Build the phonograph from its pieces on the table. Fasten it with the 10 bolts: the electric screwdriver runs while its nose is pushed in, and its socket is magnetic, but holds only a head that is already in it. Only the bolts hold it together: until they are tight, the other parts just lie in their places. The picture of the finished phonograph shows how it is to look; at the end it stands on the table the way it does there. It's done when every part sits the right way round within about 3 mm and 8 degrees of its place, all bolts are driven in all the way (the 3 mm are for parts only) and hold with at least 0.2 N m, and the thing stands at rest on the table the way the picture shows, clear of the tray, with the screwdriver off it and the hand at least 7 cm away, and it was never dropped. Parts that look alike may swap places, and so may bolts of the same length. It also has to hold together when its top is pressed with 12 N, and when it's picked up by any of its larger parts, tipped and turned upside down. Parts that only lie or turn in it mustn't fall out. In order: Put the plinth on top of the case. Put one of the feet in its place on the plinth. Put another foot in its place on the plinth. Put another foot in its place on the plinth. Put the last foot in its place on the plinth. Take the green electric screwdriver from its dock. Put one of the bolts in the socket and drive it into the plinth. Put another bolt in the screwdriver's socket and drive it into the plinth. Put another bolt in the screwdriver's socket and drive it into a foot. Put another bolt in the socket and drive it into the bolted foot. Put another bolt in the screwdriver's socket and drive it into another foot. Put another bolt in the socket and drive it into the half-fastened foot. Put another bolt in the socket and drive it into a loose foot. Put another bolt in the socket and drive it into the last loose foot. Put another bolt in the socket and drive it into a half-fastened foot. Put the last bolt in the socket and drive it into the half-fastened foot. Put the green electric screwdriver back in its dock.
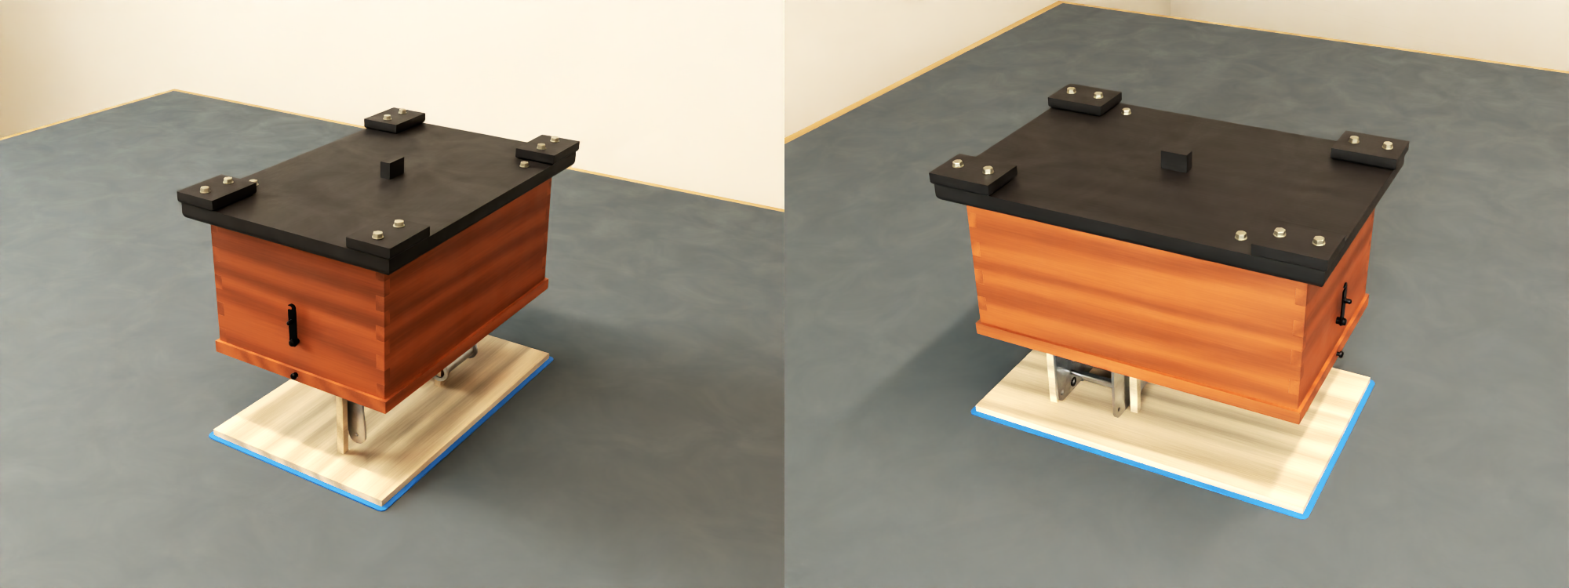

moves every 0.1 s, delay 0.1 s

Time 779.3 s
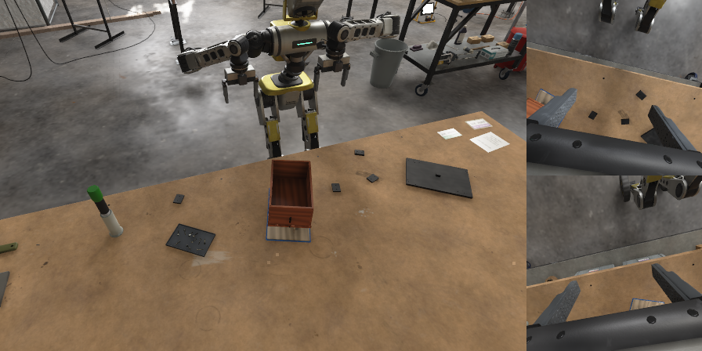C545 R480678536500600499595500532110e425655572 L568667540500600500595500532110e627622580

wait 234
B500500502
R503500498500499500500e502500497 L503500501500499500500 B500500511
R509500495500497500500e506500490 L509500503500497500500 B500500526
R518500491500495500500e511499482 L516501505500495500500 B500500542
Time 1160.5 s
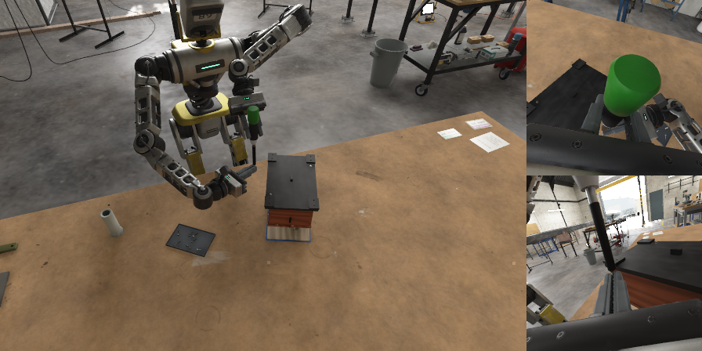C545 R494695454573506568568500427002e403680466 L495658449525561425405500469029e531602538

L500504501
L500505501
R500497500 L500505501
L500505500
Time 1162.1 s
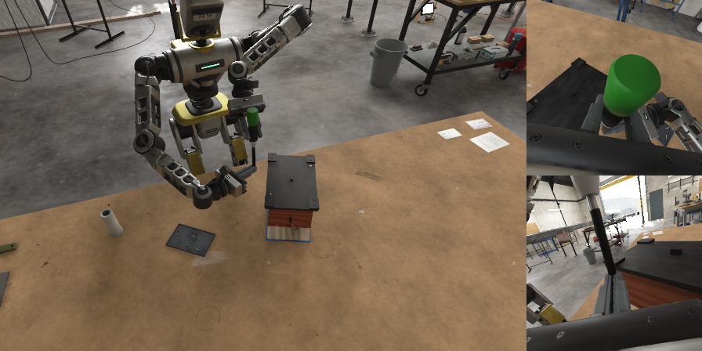C545 R494695454573506568568500427001e403680466 L495659449525561425405500469029e531602538

hold
hold
hold
hold
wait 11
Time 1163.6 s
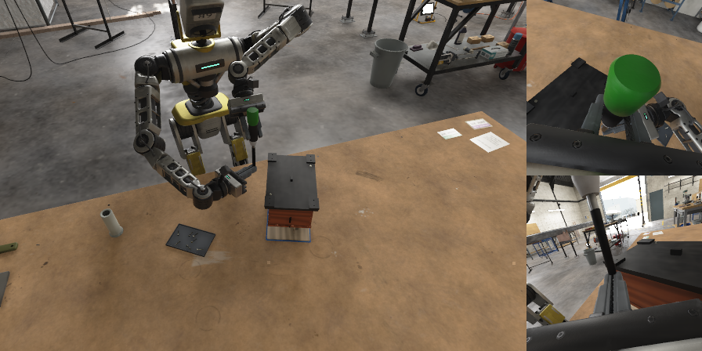C545 R494695454573506568568500427002e403680467 L495659449525561425405500469029e531603538

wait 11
R500500500500500500514
R500500500500500500507
hold
hold
R499500500 L500498501
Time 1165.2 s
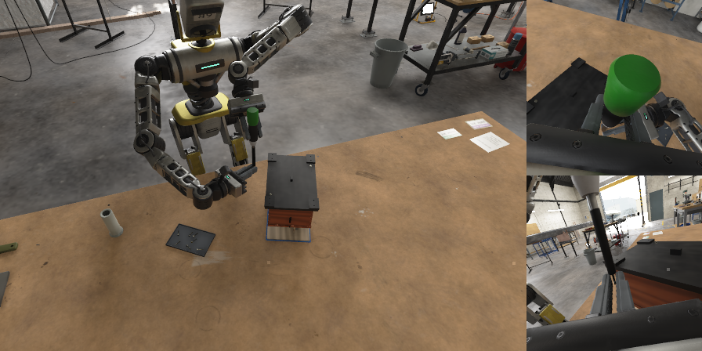C545 R494695454573506568568500427008e403680467 L495659449525561425405500469029e531603538

R494501495 L500491501
R487502489500500501500 L502483501
R482505486504501511500 L515480505e508492516
R481510486508502522500 L529482510
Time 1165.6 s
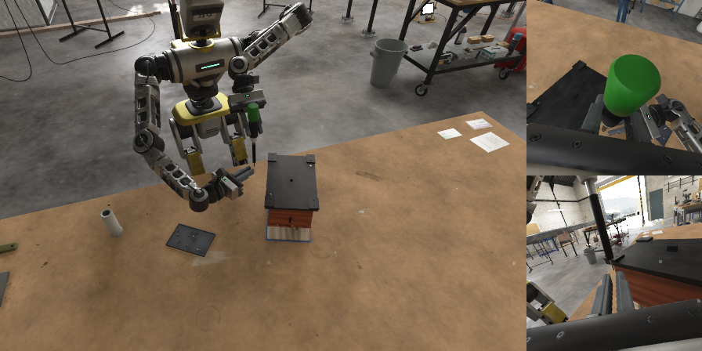C545 R490696451573507568568503427008e403680466 L496655450524561425405500469029e531601539

R482513487510504528500 L540486513
R482515487511506530500 L545491514
R482514488510507530500 L546494514e526506532
R483514490510509530500 L546495515
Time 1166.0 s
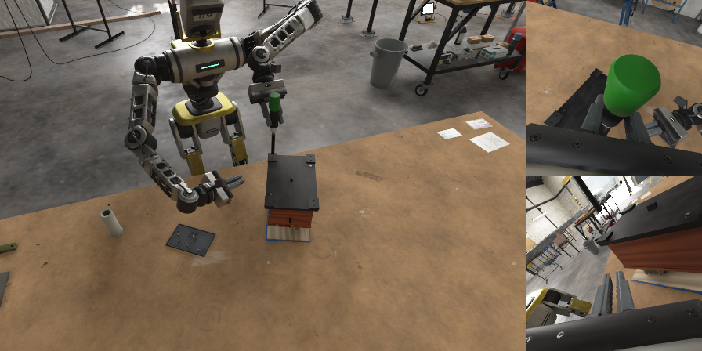C545 R482702445570527566553541426008e398675463 L514650455524561425405500469029e542601551

R485513491510511529500 L545497516
R486512491509512529500 L546500516e521513531
R486511491509513528500 L544501515
R487510490508514528500 L539500514
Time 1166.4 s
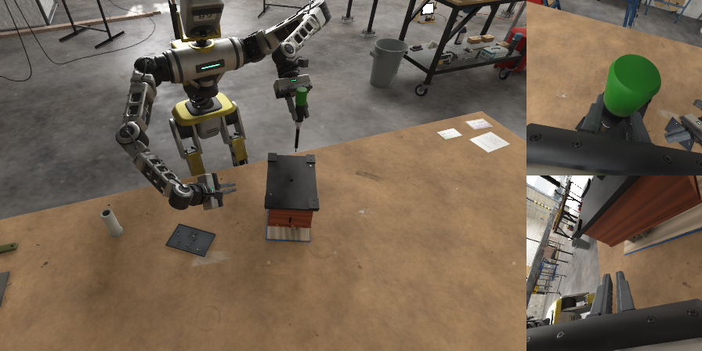C545 R476707441564548560516568428008e393669461 L534649462524561425405500469029e552606565

R488510491508516527500 L530499511
R488510491507518527500 L521499507
R487511491506519526500 L511499503
R487510491506520525500 Le499497502
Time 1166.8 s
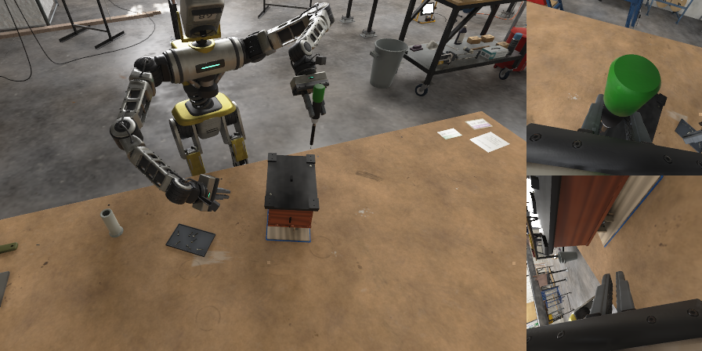C545 R470712437555566551469573439008e390664460 L546649466524561425405500469029e558611574

R487510491505521524500
R487509491504522524500
R486508491503523523500
R486508491502524522500
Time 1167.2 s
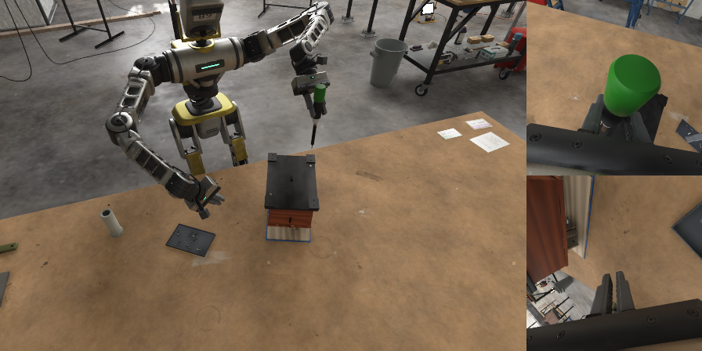C545 R464716433543581540428558461008e389658459 L546649466525561425405500469029e557611575

R486509490501525521500
R486509490500526520500e500485499
R485510489498527519500
R484510488497527518500
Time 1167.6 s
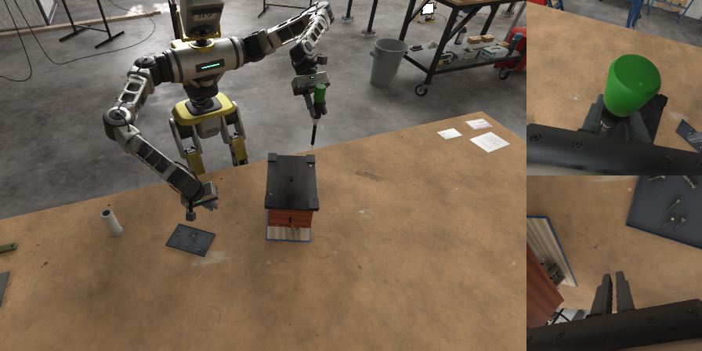C545 R458720428529592527405532494008e388653458 L546649466525561425405500469029e557610575

R483510488497528517500
R482510487496528515500
R480511486494528514500
R478513485493529514500
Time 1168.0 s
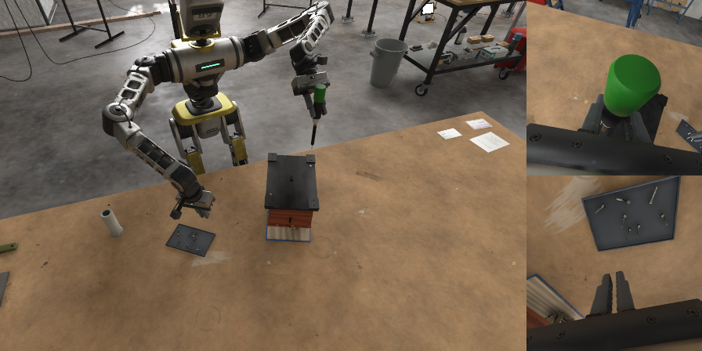C545 R450725423514598512406509534008e388648458 L546649466525561425405500469029e557610575

R481516487493526511500 L499499500
R485520490494520508500
R491521495497512505500
R497519498 L500499499
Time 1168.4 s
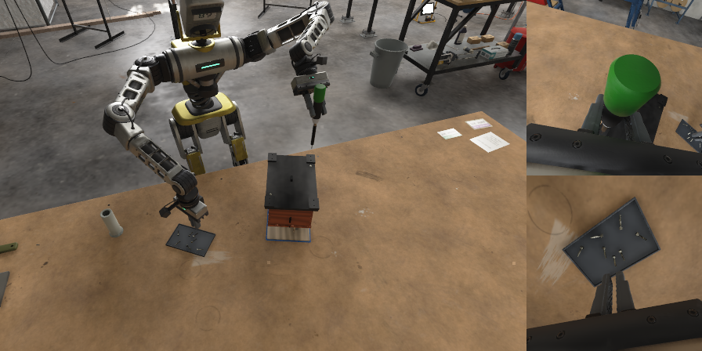C545 R442732418501600500423501564008e389648458 L546649466525561425405500469029e557610575

R500511499
hold
hold
hold
hold
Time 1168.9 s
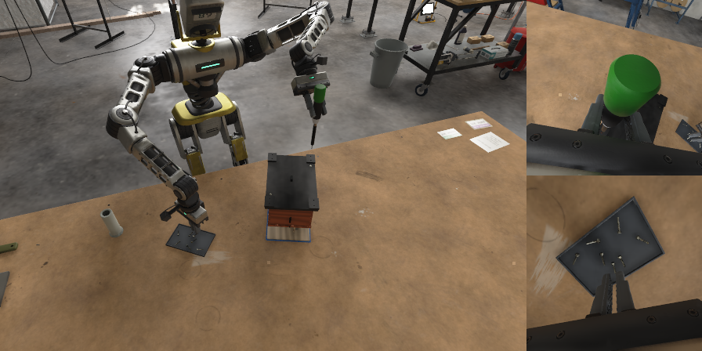C545 R442736417500600500424500565008e391651458 L546649465525561425405500469029e557610574

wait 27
R500504500 L500503501
R499511500 L500510500
R500514499 L500515500
R500512499 L500515500
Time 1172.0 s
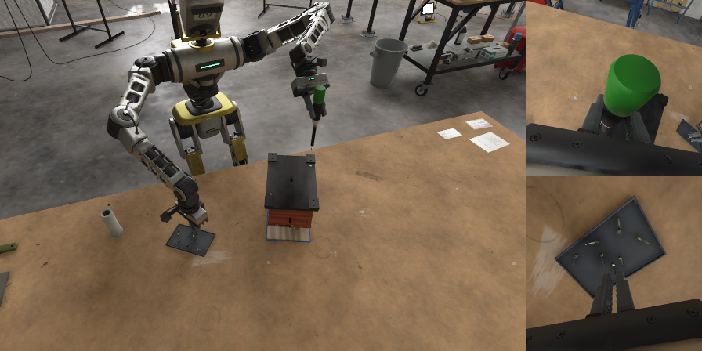C545 R442738417500600500424500565008e392652458 L546651465525561425405500469029e558611574

R500508500 L499511501
R499506500 L499507501
R500504500 L499505500
R500502500 L500504500
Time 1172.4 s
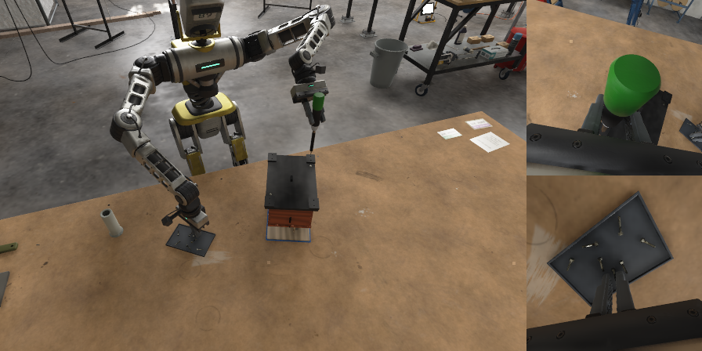C545 R442743417500600500424500565008e393655458 L546657465525561425405500469029e559613573

L500503500
L500502500
L500501500
L500502500
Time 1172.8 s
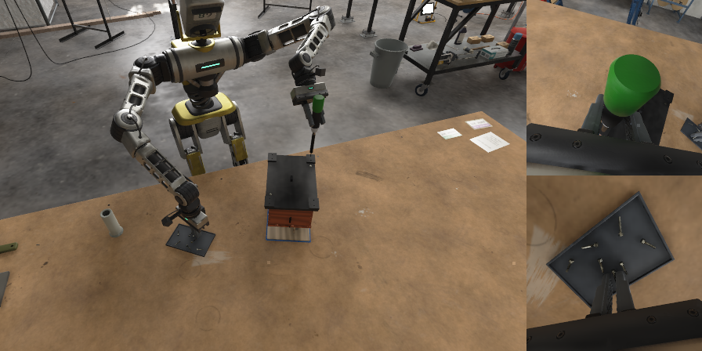C545 R442743417500600500424500565008e393655458 L546658465525561425405500469029e559614573

hold
hold
hold
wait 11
R500501500500500500497 L499500500
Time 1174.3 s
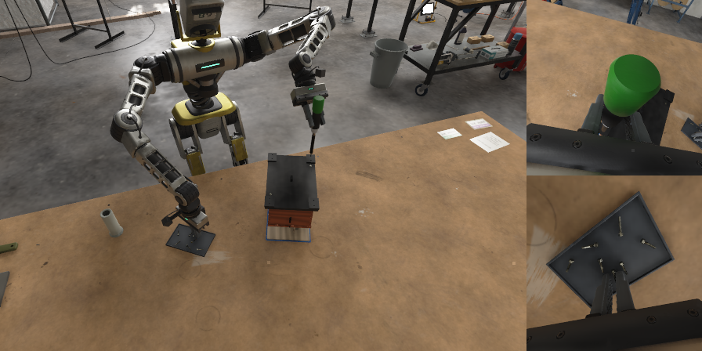C545 R442743417500600500424500565008e393655458 L546659465525561425405500469029e559614573

L499502500
R500501500500501500497 L499504500
L500504500
L500503500
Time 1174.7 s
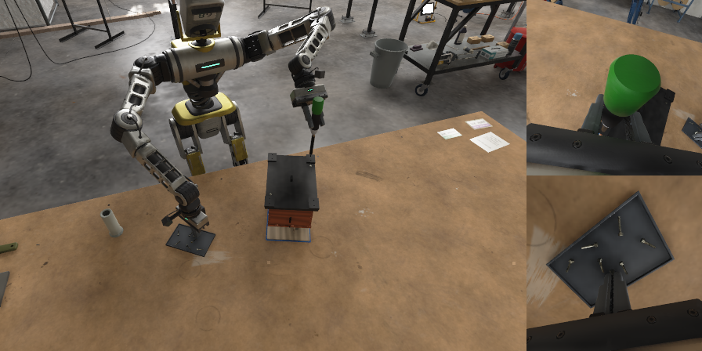C545 R442743417500600500424500565001e393655458 L546660465525561425405500469029e559615573

R500501500500500500505 L500502500
L500501500
L500501500
hold
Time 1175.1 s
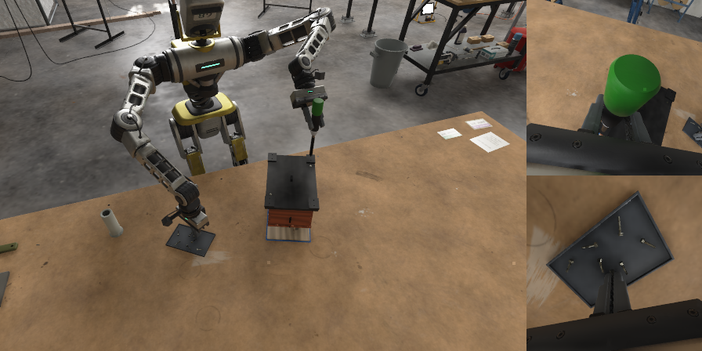C545 R442743417500600500424500566002e393655458 L546661465525561425405500469029e559615572

hold
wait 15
R500498500 L500502500
R500490500 L500503500
R502481500500498499500 L500505500
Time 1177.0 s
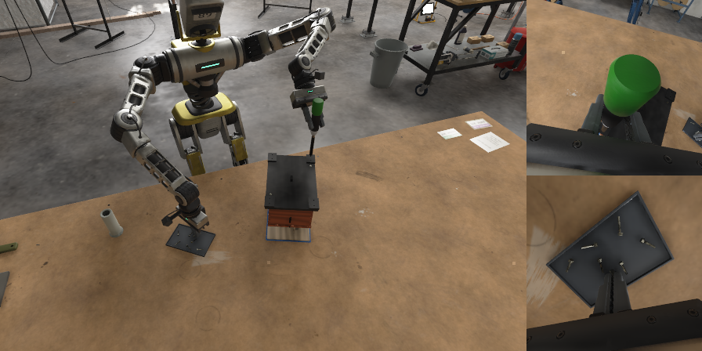C545 R442743417500600500424500565002e393655458 L546661465525561425405500469029e559615573

R505480504502494498500 L500505499
R508483507503490496500 L500505499
R511487508504486494500 L501505499
R513489508505484494500
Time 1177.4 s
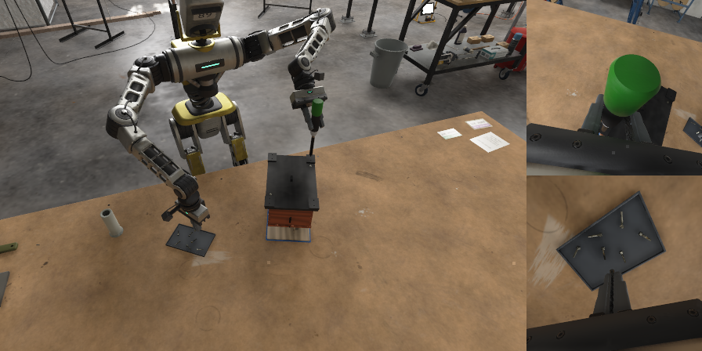C545 R444735419503600502419502559002e390651458 L546662465525561425405500469029e560616572

R514491509505484493500
R514492510504484492500
R513492509504484492500
R513493508504484492500 L501505499
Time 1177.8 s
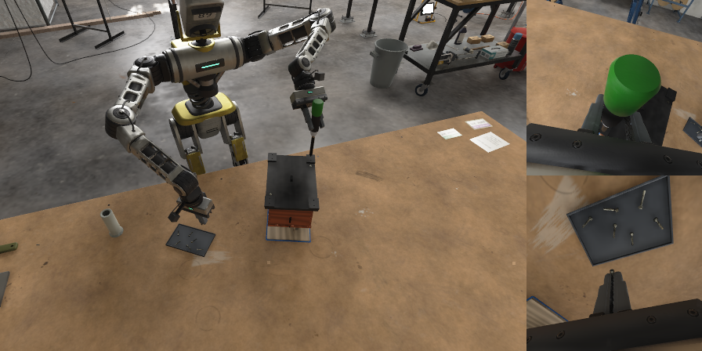C545 R450730423513599510408508538002e390651458 L546662465525561425405500469029e560616572

R512493508503484491500
R510493507502484491500
R510493507502484491500 L500504499
R511493507502485490500
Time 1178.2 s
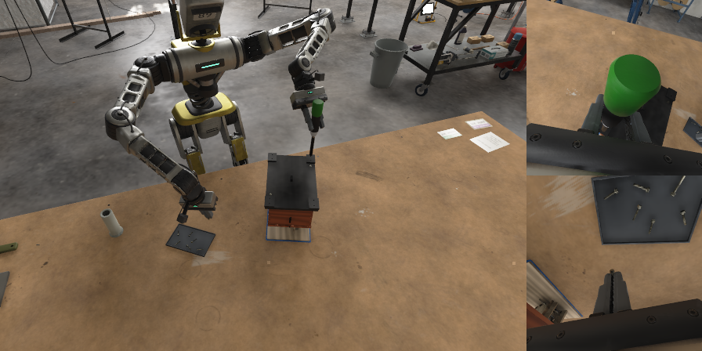C545 R455727426521596519403519514002e389653458 L546662465525561425405500469029e560616572

R510494507502485490500
R509494506501485490500
R510494506501485489500
R509494506501485489500
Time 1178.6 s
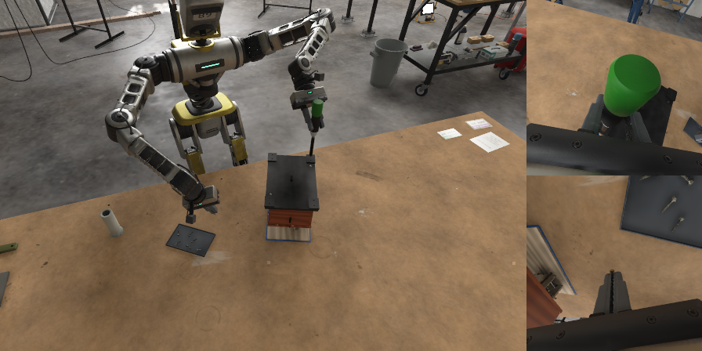C545 R459724429530591527406533492002e389655459 L546662465525561425405500469029e560616572

R509494506500485489500 L501505499
R509494506499486489500
R509494506499486488500 L501505499
R508494506500486488500
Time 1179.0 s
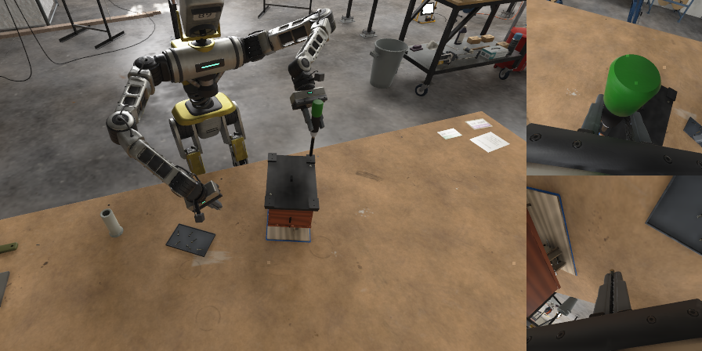C545 R463721432538586535417548472002e389657459 L546663465525561425405500469029e560616572

R508495506499487488500 L500505499
R509494506499488487500
R508494506498487487500
R508494506498487487500 L501505499
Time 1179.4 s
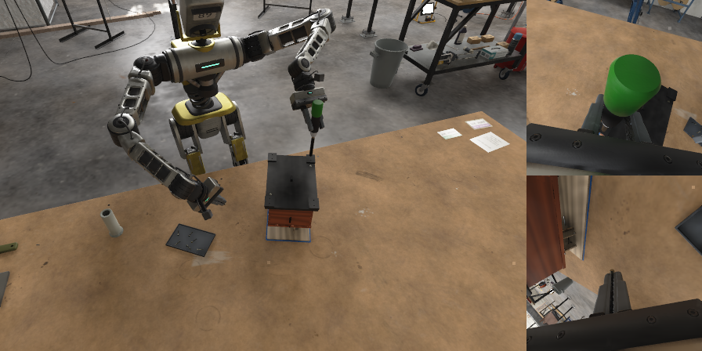C545 R467718435546578542435562456002e390660459 L546663465525561425405500469029e560616572

R508494506498488486500
R508494506498489486500
R508494505497489486500 L501505499
R508495505497489486500
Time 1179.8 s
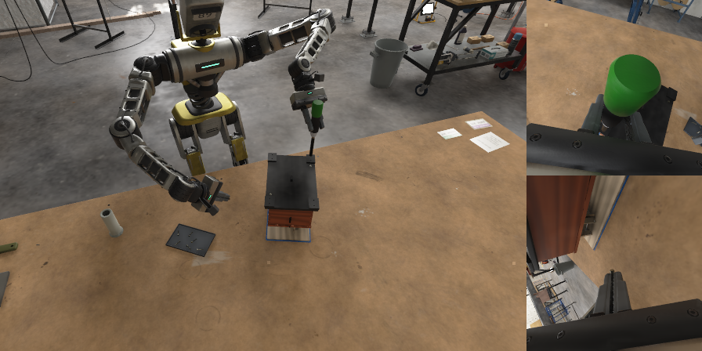C545 R470716438553570549458571443002e390663460 L546663465525561425405500469029e560616572

R508495505497489485500
R508494505496490485500
R508493505496490485500
R508493505496491485500 L501505499
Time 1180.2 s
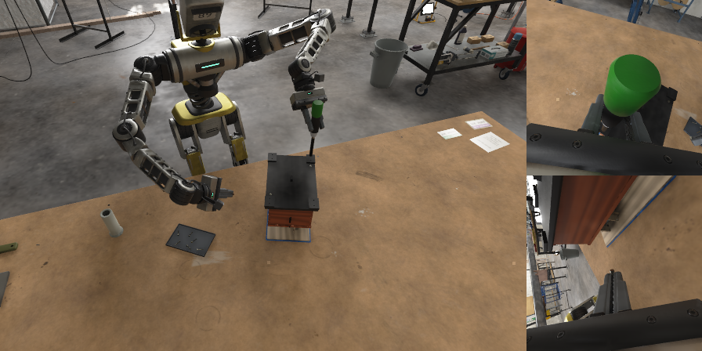C545 R474713440558560554485574434002e392667461 L546663465525561425405500469029e560616572

R509494505496491485500
R509494506496491484500
R509494506495492484500
R509493506495493484500
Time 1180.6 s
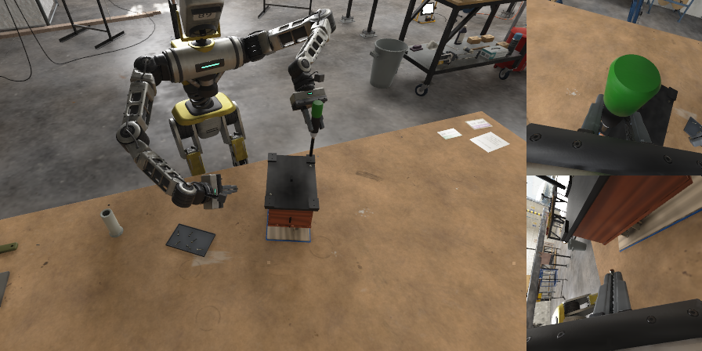C545 R477710443563550559512570429002e394670462 L546663465525561425405500469029e560616572

R509492506495493484500 L500505499
R509493506495493484500
R509492505495494484500
R509492506495495484500e504504501
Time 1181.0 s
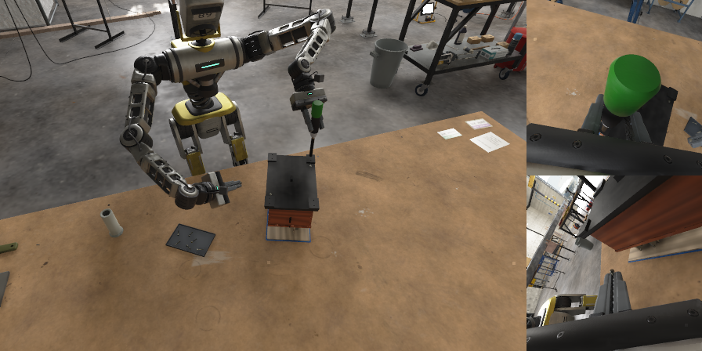C545 R481707446567539563536557426002e395673463 L546663465525561425405500469029e560616572

R510492506494495483500
R511492506494495483500
R511491506495496483500 L501505499
R511490507494496483500
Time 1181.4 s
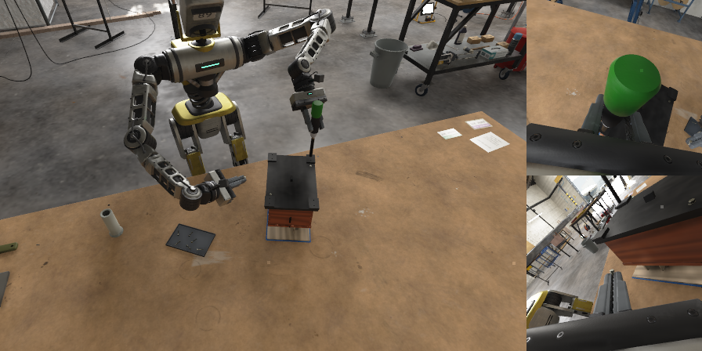C545 R485703448571527566554539426002e398675464 L546663465525561425405500469029e560616572

R511490508494497483500
R512490509494497484500
R512490508495498484500
R511491507495499486500
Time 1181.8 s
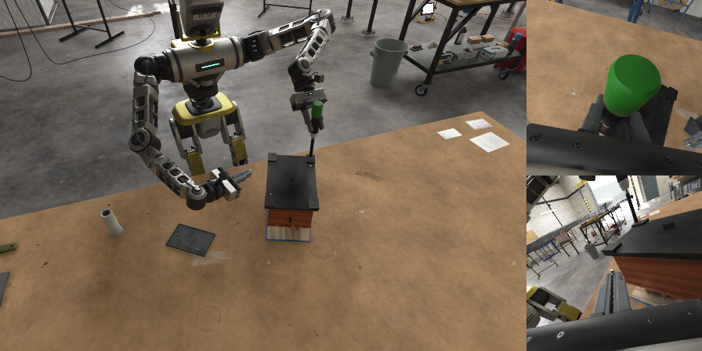C545 R490698452572515568566517426002e401678466 L546664465525561425405500469029e560617572

R509494505496499490500 L501505499
R506495503498499493500
hold
R501501500500500499500
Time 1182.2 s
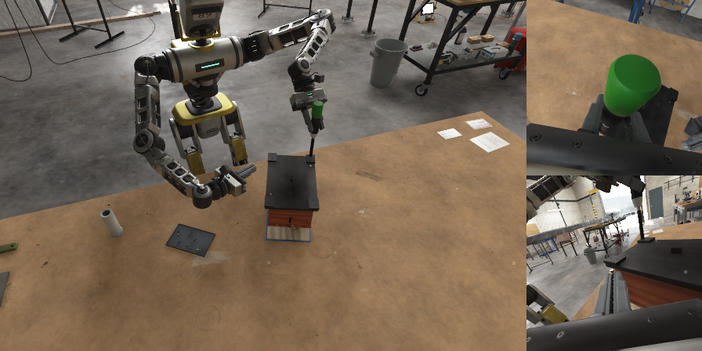C545 R494695454573506568568501427002e403680467 L546664465525561425405500468029e560617572

hold
L501505499
R500500499
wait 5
L500499499e497496500
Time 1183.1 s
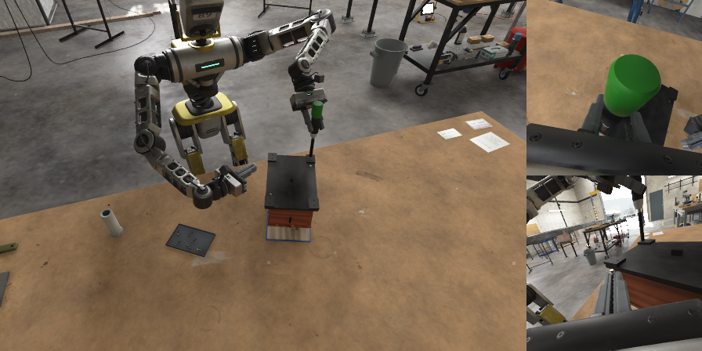C545 R494695454573506568568500427002e403680467 L546664465525561425405500469029e560617572

L500490499
L497481498
L492469497
L479473494
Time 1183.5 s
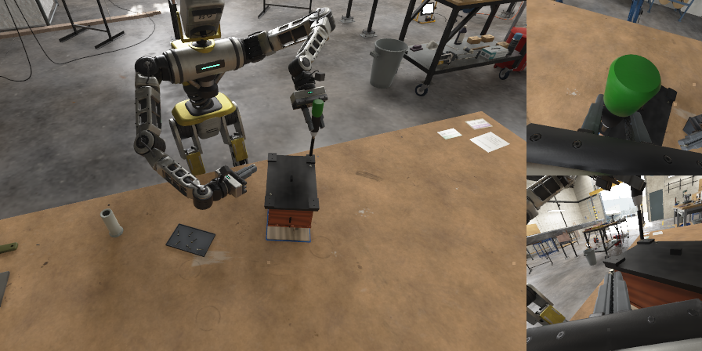C545 R494695454573506568568500427002e403681467 L546660465524561425405500469029e559614572

L466485489e486483480
L457494487
L453494486
L453495487e477484469
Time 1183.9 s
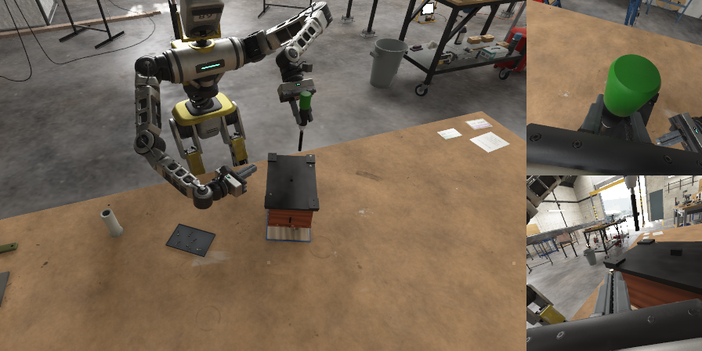C545 R494695454573506568568500427002e403681467 L533653461525561425405500469029e553608565

L454495487
L454494487
L454496486e471490472
L456499486
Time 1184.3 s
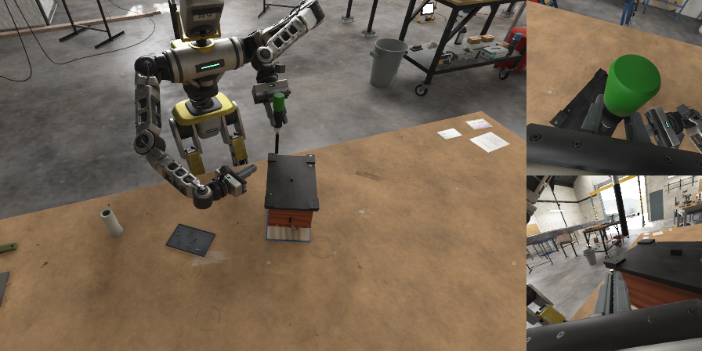C545 R494695454573506568568500427002e403681467 L512650455525561425405500469029e542602552

L459503486
L473509491
L488513497
L498510500
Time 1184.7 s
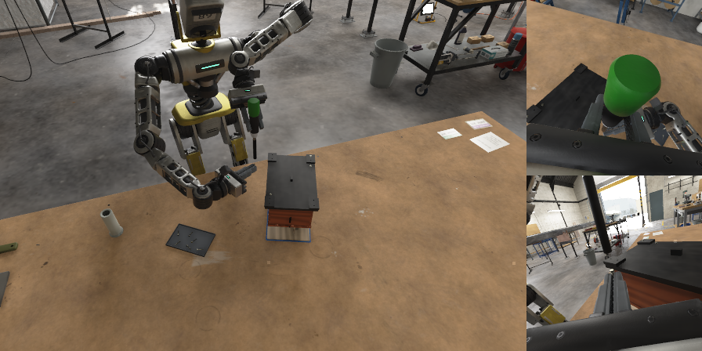C545 R494695454573506568568500427002e403681467 L495652450525561425405500469029e531600540

hold
R500500500 L500500500
hold
hold
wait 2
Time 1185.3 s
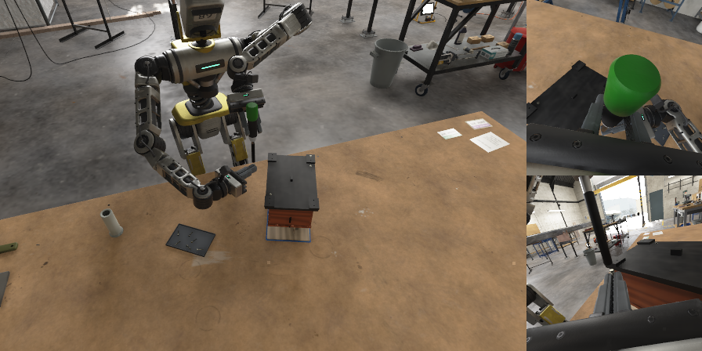C545 R494695454573506568568500427002e403681467 L495655449525561425405500469029e531602539

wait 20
L501502500e498498500
L501505500
L500505500
L500505501
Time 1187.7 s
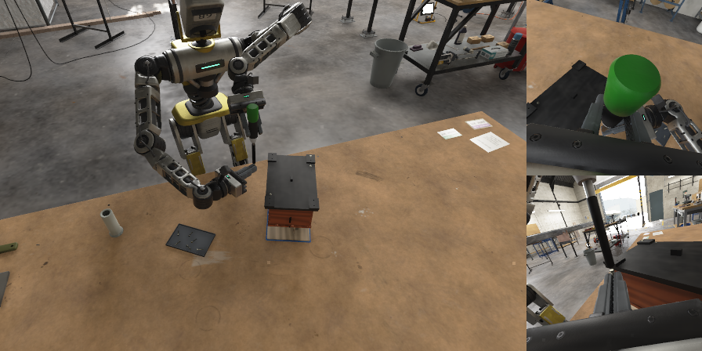C545 R494695454573506568568500427002e403681467 L495657449525561425405500469029e530601539

L500504501
L500503500
L500503500
L500503500
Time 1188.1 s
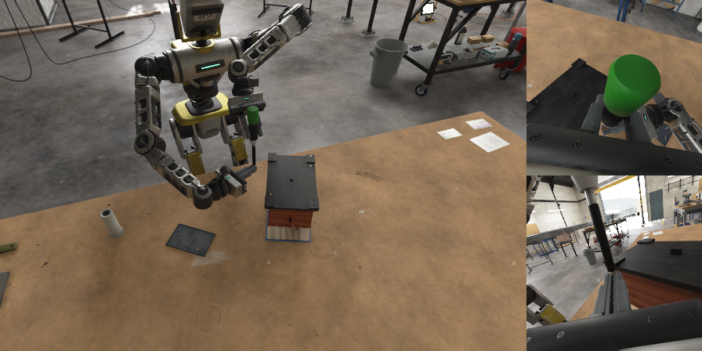C545 R494695454573506568568500427002e403681467 L495658449525561425405500469029e531602539

L500504500
L500505500
L500506500
L500506500
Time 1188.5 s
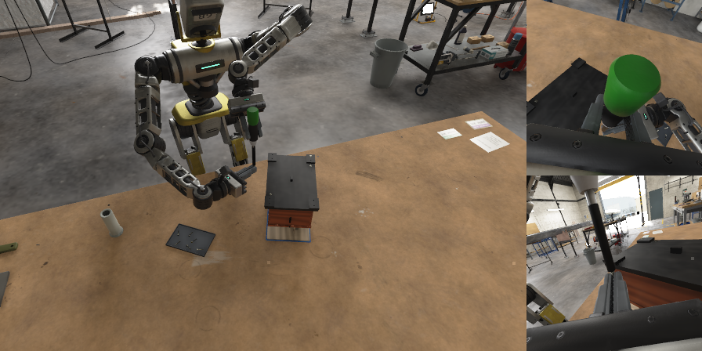C545 R494696454573507568568501427002e403681467 L495659449525561425405500469029e531602538

L501506500
L500506500
L500507500
hold
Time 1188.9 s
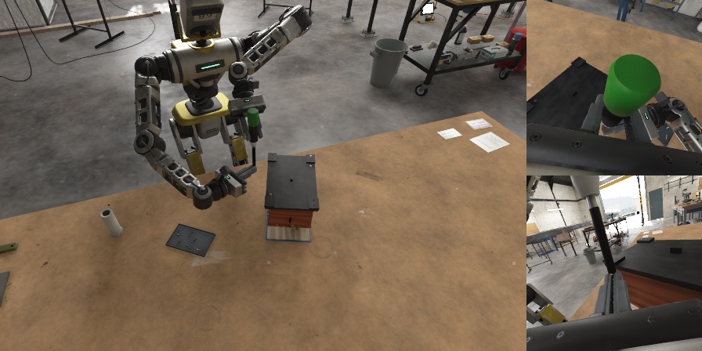C545 R494696454573507568568500427002e403681467 L495660449525561425405500469029e531603538

L500505499
L500504499
L500500499
L500497500
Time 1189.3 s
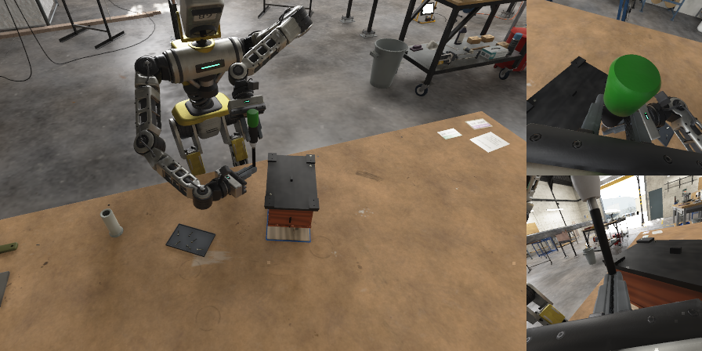C545 R494696454573507568568500427002e403681467 L495660449525561425405500469029e531603537

L500497500
L501498500
hold
hold
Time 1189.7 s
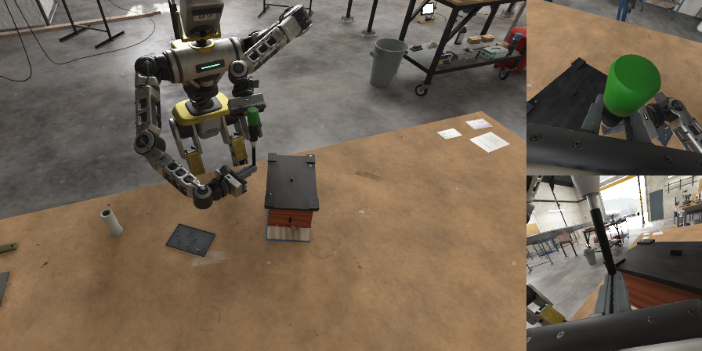C545 R494695454573506568568500427002e403681467 L495659449524561425405500469029e531603538

hold
hold
L500500500
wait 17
R500500500500500500514
R500500500500500500507
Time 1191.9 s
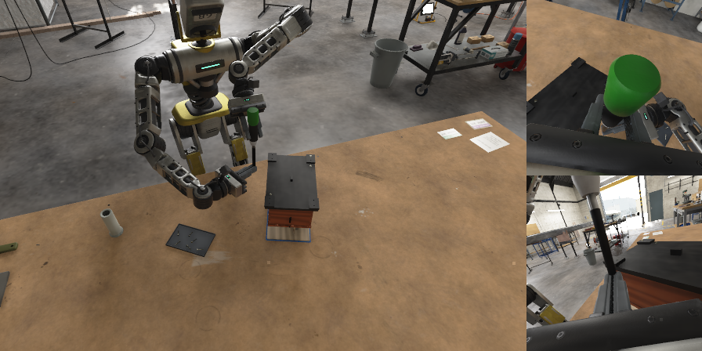C545 R494695454573506568568500427002e403681467 L495659449524561425405500469029e531603538

hold
hold
R499500500 L499498500
R493499495 L500491501
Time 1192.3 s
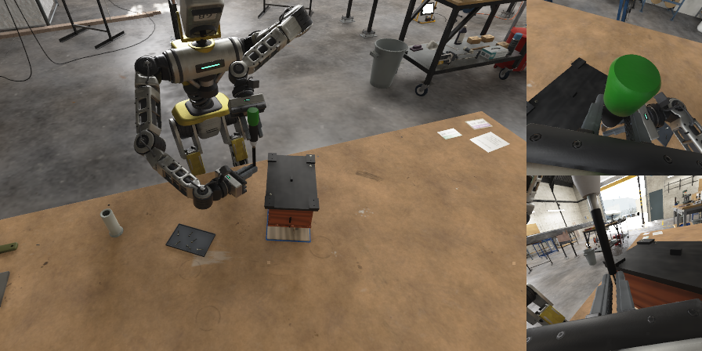C545 R494695454573506568568500427008e403681467 L495659449525561425405500469029e531603538

R486500489500500501500 L502484502
R481506486503501511500 L514482504e508493514
R479513486507502523500 L529484505
R478516487510504529500 L540487507
